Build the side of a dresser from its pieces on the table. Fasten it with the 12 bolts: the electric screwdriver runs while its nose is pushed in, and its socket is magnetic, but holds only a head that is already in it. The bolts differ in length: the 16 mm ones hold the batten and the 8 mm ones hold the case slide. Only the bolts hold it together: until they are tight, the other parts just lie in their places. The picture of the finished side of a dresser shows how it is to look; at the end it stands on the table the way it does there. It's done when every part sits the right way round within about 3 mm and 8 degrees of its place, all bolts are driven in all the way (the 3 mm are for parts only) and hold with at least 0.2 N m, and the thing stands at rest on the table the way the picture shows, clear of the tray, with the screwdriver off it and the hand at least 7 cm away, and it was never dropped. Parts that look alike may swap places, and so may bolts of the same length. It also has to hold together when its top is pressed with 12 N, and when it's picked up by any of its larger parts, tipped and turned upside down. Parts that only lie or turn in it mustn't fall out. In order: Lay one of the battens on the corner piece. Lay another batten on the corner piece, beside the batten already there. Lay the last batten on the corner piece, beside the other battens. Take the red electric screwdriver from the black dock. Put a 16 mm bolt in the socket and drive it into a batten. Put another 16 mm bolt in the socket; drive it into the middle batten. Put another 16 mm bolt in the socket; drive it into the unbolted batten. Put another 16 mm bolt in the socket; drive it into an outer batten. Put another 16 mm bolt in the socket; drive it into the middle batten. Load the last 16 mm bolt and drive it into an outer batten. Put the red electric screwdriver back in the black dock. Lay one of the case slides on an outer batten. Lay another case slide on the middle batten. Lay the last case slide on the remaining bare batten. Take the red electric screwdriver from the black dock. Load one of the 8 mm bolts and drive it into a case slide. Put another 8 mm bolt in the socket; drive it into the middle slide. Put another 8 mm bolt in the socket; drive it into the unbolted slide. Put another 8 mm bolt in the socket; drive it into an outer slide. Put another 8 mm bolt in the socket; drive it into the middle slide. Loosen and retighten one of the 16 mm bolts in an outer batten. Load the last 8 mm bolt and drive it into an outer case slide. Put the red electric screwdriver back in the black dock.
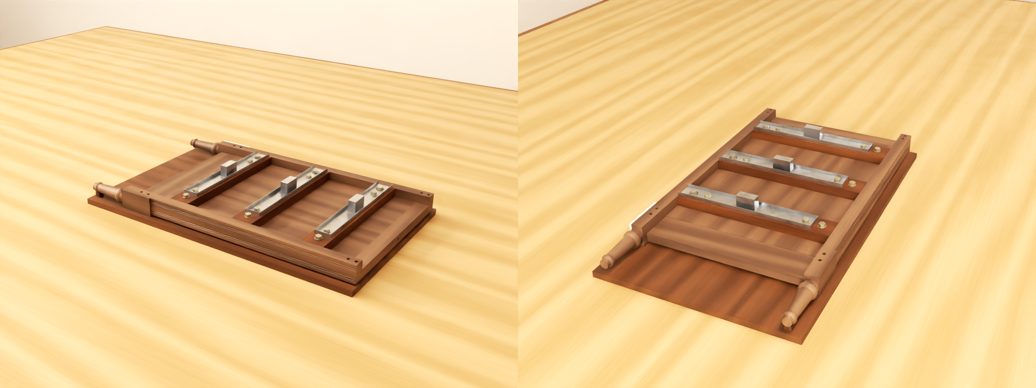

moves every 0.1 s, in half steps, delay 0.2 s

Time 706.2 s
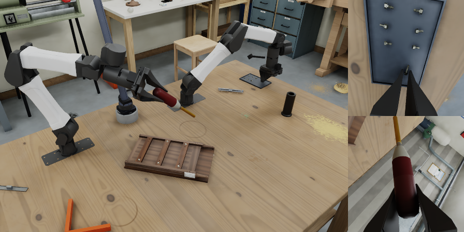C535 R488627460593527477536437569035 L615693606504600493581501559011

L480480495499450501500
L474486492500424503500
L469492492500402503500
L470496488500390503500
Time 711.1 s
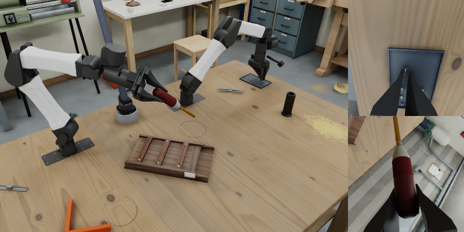C535 R488627460593527477536437569035 L615691606501600500414500448011

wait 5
L497502506
L497508509
L497510509
L499510504
L500512503
L500512503
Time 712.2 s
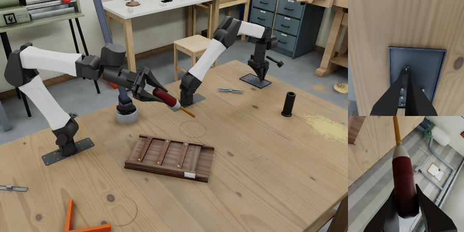C535 R488627460593527477536437569035 L615692607501600500415501448011

L501508501
hold
L499502501
hold
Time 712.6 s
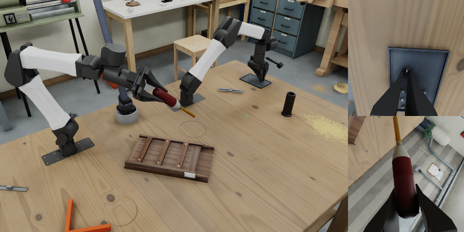C535 R488627460593527477536437569035 L615694607501600500415501448011

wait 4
L499500501
L499498501
hold
L500500500501500501497
hold
L499500501500498500497
hold
hold
